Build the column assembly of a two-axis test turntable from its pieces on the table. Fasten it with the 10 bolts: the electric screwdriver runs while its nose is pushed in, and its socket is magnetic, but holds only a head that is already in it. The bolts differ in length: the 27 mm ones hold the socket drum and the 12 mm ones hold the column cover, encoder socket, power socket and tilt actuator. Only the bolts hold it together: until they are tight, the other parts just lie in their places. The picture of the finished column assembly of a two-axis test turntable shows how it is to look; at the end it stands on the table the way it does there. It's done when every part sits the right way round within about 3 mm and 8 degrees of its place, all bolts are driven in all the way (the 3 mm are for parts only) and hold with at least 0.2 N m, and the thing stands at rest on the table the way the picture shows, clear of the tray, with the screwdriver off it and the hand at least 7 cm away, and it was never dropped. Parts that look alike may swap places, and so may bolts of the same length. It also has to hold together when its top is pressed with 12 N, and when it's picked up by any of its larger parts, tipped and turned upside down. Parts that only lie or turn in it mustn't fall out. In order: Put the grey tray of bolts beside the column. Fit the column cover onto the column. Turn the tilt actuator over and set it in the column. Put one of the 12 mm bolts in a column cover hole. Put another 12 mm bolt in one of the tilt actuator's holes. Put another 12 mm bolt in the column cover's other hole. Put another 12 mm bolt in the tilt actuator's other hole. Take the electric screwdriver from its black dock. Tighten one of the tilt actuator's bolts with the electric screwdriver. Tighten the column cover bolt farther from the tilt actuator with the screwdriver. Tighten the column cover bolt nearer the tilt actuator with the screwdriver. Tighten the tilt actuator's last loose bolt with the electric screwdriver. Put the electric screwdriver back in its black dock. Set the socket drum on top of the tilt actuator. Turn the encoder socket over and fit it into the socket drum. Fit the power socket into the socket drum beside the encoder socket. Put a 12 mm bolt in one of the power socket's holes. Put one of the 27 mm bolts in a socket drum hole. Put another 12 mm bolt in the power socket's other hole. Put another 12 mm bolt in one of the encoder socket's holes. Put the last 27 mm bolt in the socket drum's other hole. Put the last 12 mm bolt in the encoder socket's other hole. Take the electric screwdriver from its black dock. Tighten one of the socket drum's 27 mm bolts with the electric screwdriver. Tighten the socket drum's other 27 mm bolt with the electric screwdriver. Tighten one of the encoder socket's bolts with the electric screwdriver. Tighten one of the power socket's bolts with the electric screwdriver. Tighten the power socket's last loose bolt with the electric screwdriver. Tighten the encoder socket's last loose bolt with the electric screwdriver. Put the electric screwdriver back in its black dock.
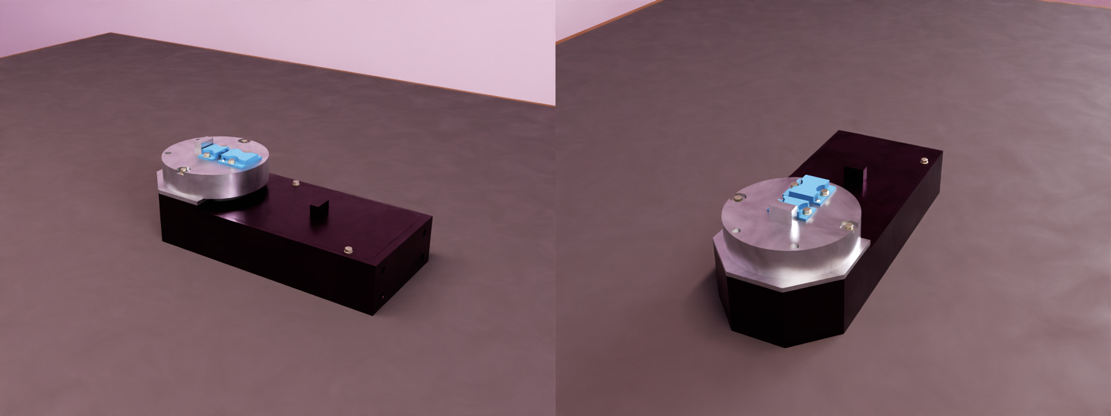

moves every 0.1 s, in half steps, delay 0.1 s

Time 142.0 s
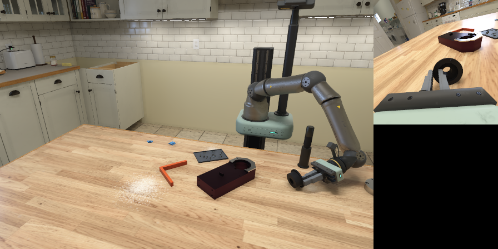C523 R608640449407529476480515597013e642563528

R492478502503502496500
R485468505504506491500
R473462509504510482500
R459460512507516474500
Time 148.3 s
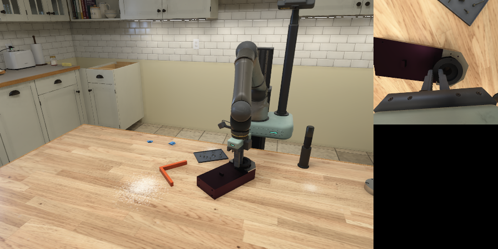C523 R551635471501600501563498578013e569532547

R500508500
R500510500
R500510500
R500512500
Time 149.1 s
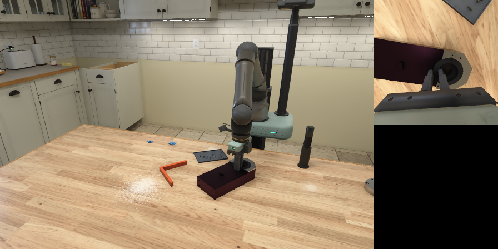C523 R551639471500600501563499578013e569533546

hold
R500502500
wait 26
R500502500500500500514
R500502500500500500511
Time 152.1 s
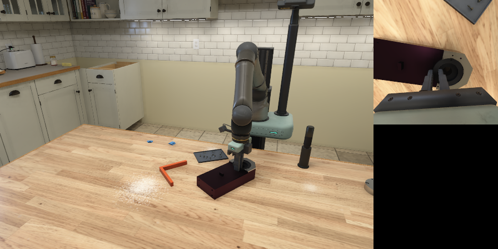C523 R551639471500600501563499578013e569533545

hold
hold
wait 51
R499500498
R499496498
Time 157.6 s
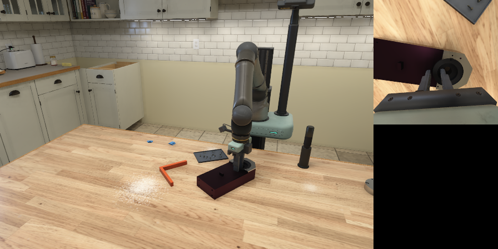C523 R551639471500600501563499578024e569533545

R498490501500502500500
R497482504500506500500
R496478509500514500500
R492476515498526501500
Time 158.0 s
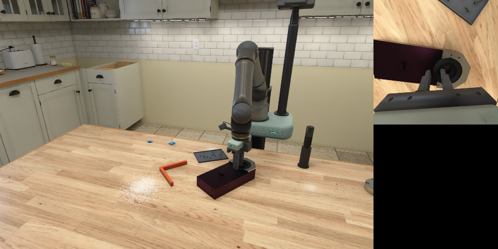C523 R550635472500600500569499572024e570531547

R487476522497536499500
R485480528499544498500
R482486531500550500489
R481492534500552500500
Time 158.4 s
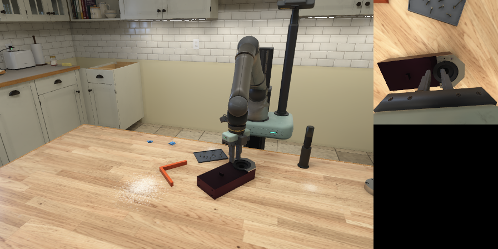C523 R547631478501600499588500548024e572526552

R480494535499552498500
R481496532499552498500
R482496531500554500500
R482500531500554500500
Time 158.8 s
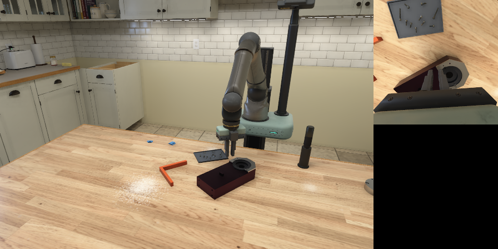C523 R543630485501600498600499509013e574522555

R482500531498552501500
R484502531498552501500
R484502531498554501500
R481502528498554501500
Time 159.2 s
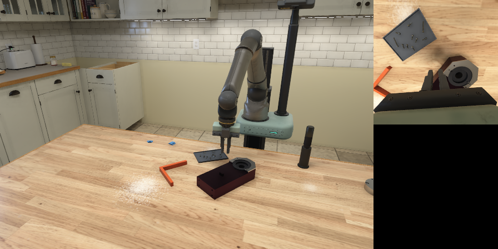C523 R539630493499600497593500462013e577520558

R481504530500552500500
R484506531500552500500
R484506531498552501500
R484504531498552501500
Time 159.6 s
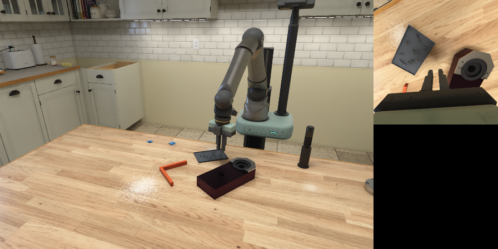C523 R536632499498600497574499432013e579518559

R481506530500552500500
R481508530500554500500
R481510530501554502500
R484510531499552503500
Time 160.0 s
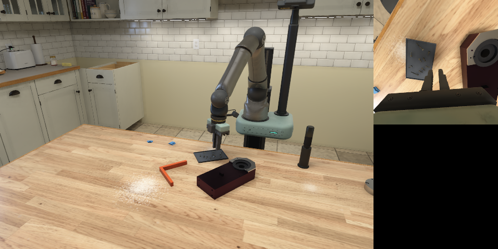C523 R532633506496600498535500406013e580518559

R484512531499552503500
R482512531500552500500
R484516531500552500500
R482516531501554502500
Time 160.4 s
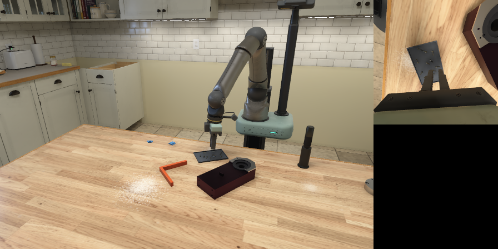C523 R528636512495600500499499400013e581518558

R484518531501552502500
R484522531501550502500
R485526528501548502500
R487528522500540500500
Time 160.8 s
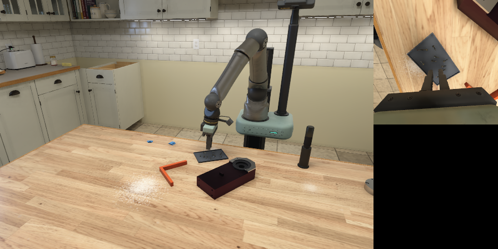C523 R525641519494600503460500408013e581520555

R490528516498530501500
R494524510501520502500
R498518505501510502500
R499512503
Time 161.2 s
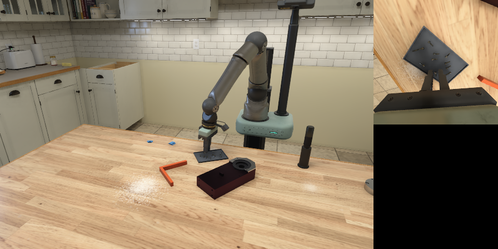C523 R523646521494600504446500416013e580523552

R500506500
hold
hold
R500500500
hold
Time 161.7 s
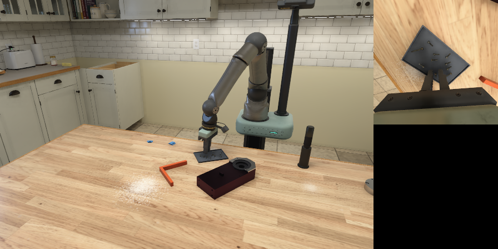C523 R523647521494600503446499416013e580523551

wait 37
R500502500
R500504500499502498500
R500506500499504498500
R500508500
R500508500
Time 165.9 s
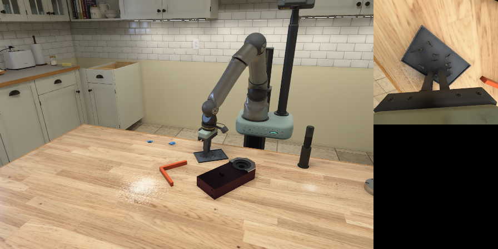C523 R523648521494600503444499417013e579524551

R499506503
R501504502
R500502500
hold
R499500498500500500487
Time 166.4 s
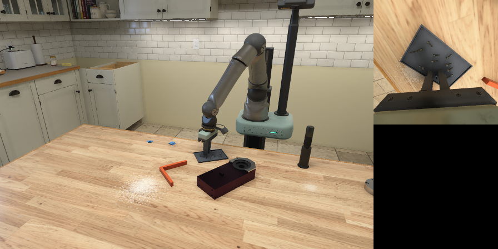C523 R523649522495600503444500417013e579524550

hold
hold
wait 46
R500498500
R500494500
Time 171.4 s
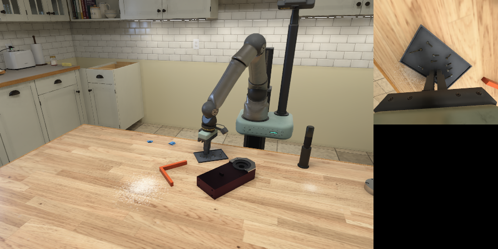C523 R523649521495600503444500417006e579524550

R500486496499502498500
R499478489496502493500
R497468477491502487500
R498458461486502480500
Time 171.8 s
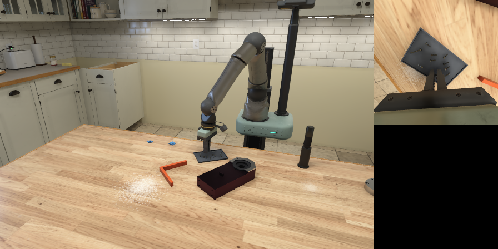C523 R523644519500600500443500418006e577523553

R495454442479504472500
R494454427474506466500
R491458417471506461500
R491466412467506458500
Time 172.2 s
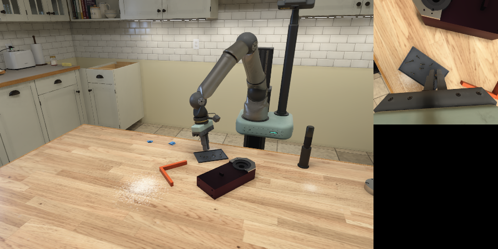C523 R522634503523595482440499420006e567525556

R490472411467508458500
R492476410466508459500
R492484410464508460500
R489490409464508460500
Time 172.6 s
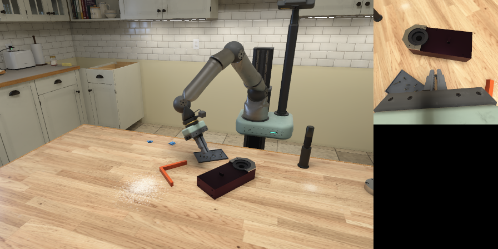C523 R519628481551573455435499424006e551536555

R490498411465506462500
R492506414467506465500
R492512428473506469500
R492518445479506477500
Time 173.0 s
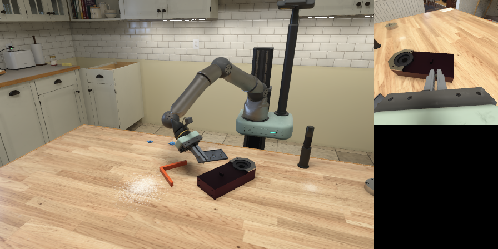C523 R517629465564549441432499426006e538555552

R495522464486504485500
R499518480492502493500
R500514491
R501510497
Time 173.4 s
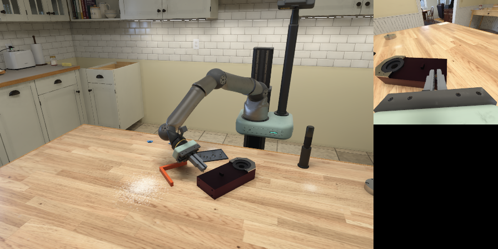C523 R516633460566540436431498428006e535564551

R500508500
hold
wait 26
R502502499
R503504501
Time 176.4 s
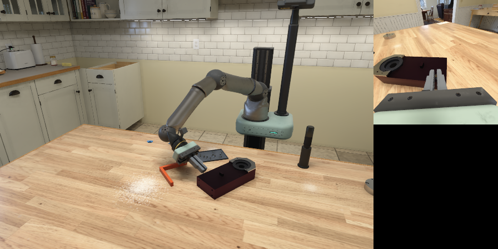C523 R516633460566540436431498428006e535564551

R503506501
hold
R502502499
R502502499
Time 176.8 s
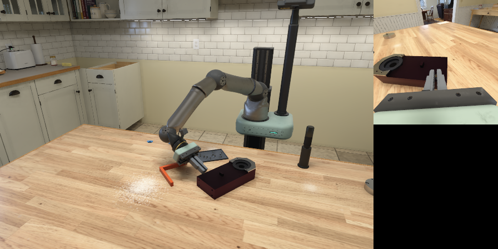C523 R517634460566540436431498428006e535564551

R503502496
R501502497
hold
hold
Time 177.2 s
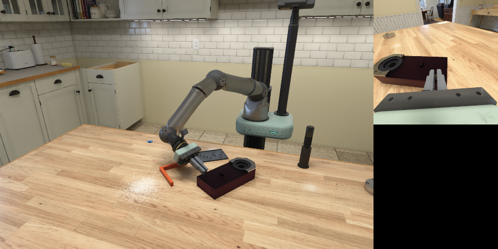C523 R517635460566540436431498428006e535565550

R498500501499502498500
R496502502498502496500
R498502501495500496500
R500500500493500495500
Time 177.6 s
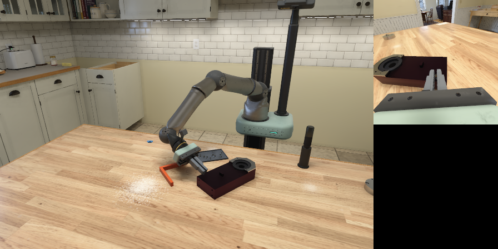C523 R517635460566538435430498428006e534566551

R501500502492500493500
R499500503491500491500
R498502501491500491500
R498504501494500492500
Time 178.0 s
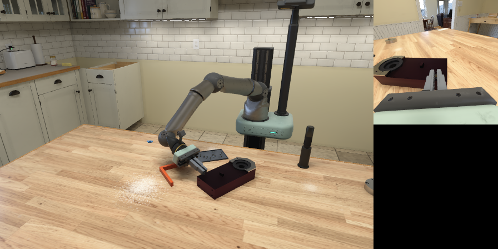C523 R517635460568529433430498428006e532569552

R498504501494500492500
R498502501495500494500
hold
R500500500
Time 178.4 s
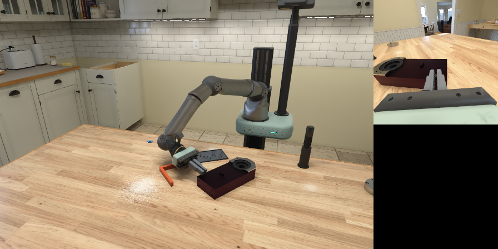C523 R516636461569524432430498428006e530572553

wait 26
R500500500500500500514
R500500500500500500506
hold
hold
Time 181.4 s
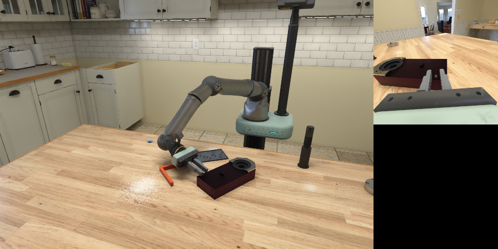C523 R516636461569524432430498428012e530572553

hold
hold
hold
hold
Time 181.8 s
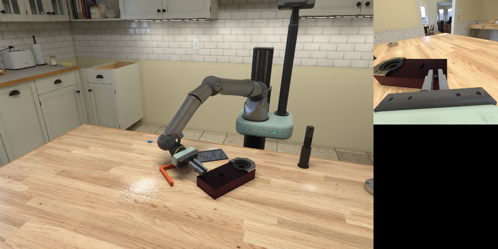C523 R516636461569524432430498428012e530572553

hold
hold
hold
hold
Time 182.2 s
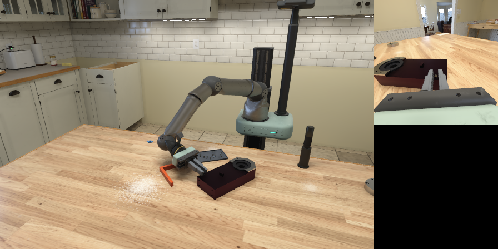C523 R516636461569524432430498428012e530572553

hold
hold
hold
hold
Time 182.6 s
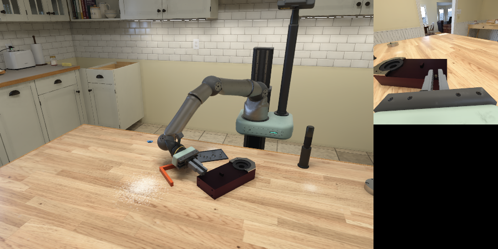C523 R516636461569524432430498428012e530572553

hold
hold
hold
hold
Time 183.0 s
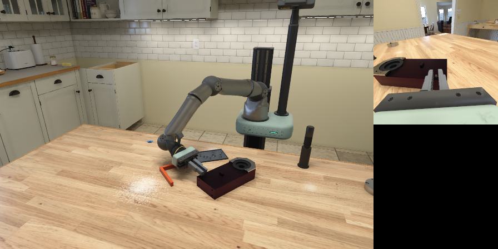C523 R516636461569524432430498428012e530572553

hold
hold
hold
hold
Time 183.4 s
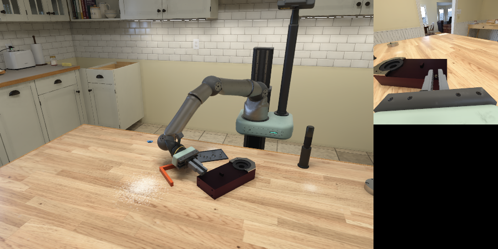C523 R516636461569524432430498428012e530572553

hold
hold
hold
hold
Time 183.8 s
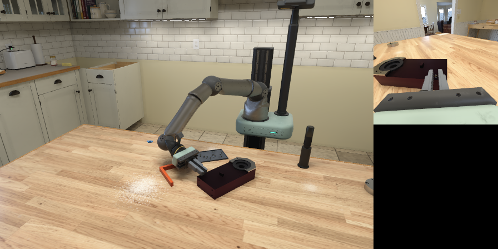C523 R516636461569524432430498428012e530572553

hold
hold
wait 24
R500498500
R499496503
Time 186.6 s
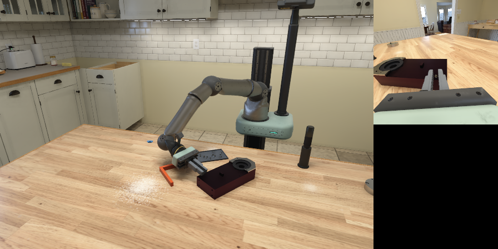C523 R516635461569524432430498428012e530572553

R496492506501498502500
R497486515505494504500
R500482527509490509500
R507482544514484518500
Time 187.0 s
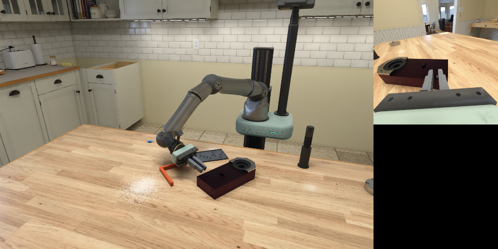C523 R516632465571531437435498424012e531568553

R514482554520478526500
R521488559524472533500
R527494562524468537503
R530498563523468540500
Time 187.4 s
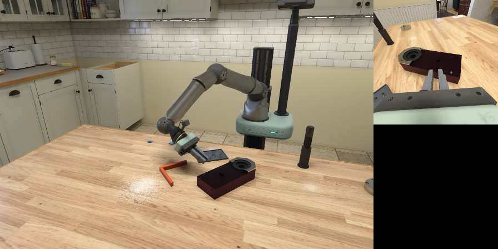C523 R521630479570559460452497412015e539554553

R531502561521468541497
R532506558519466542500
R531508556517466543500
R533512555514466545500
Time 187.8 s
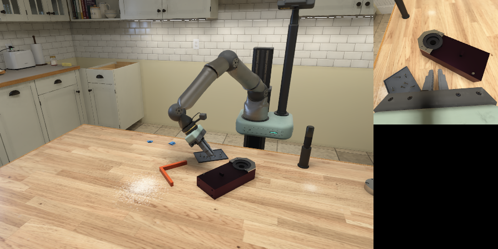C523 R528632491554583485476498403010e552539552

R533514555510466546500
R533516555508468546500
R532518553506468546500
R531524552501466547500
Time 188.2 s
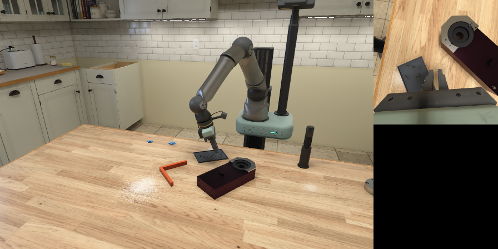C523 R536636503524597499501498400010e569525555

R532530549499468543500
R527534545497474538500
R522536534498478530500
R515532521499484521500
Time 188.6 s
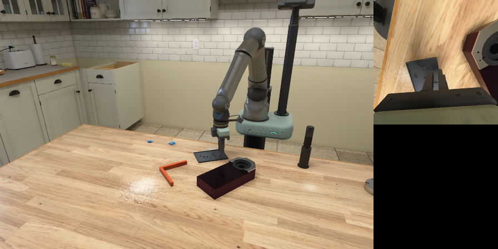C523 R541642512500600499520499402010e582518558

R508528512499492512500
R503518505
R501510502501500502500
hold
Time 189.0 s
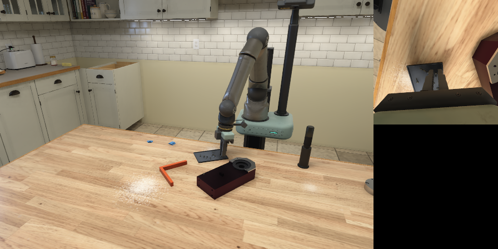C523 R542647514494600498523500403010e583518557

hold
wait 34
R500504500
R500508500
R500508500
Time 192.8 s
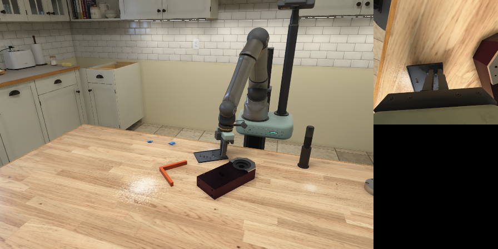C523 R542648514494600499523500403010e583519556

R500508500498500501500
R500508500
R500506500
R500504500
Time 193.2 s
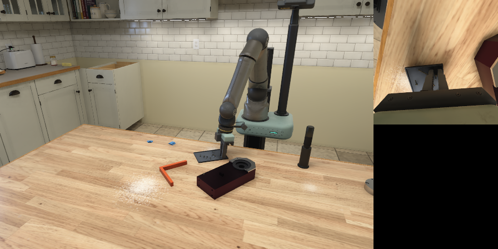C523 R542649514494600498523499403010e583519555

hold
R500502500500500500490
hold
hold
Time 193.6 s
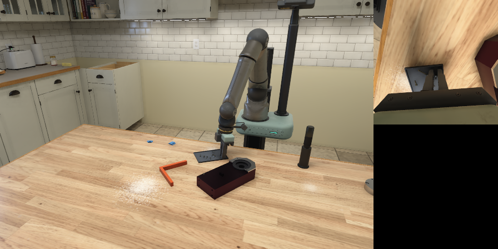C523 R542649514494600498523499403006e582519555

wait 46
R500500500
R500496500
R501488497501502497500
R502478495502504490500
R503470487500508482500
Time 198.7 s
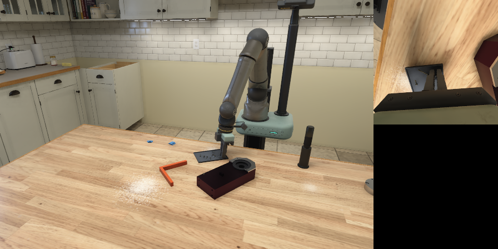C523 R542647513497600499521499402006e582519557

R508464480502512472500
R512462471502516465500
R514464466501520457500
R515466463499522453500
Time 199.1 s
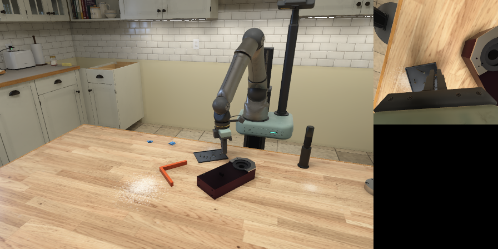C523 R544638507522597498509496400006e575520558

R516468461497522450500
R518472460495522451500
R515476459493522452500
R517480458491522451500
